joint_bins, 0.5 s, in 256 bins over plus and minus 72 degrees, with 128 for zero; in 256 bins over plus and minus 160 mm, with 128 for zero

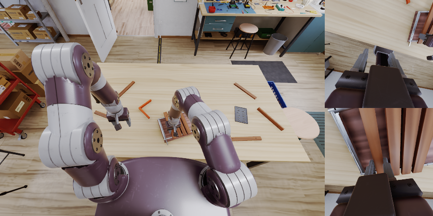R joints -20 69 27 73 -1 11 1, 428 -59 806, 0 0 -100, 32 -95 0, 26. L joints 7 16 26 121 0 16 0, 347 223 1055, -1 0 -100, 12 -99 0, 60. Torso joints 859. Base. Camera 13 3 1722, 55 1 -83, 2 -100 0

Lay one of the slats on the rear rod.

128 128 128 128 127 128 129 111 128 128 128 128 128 128 128 162 128 128 128 128
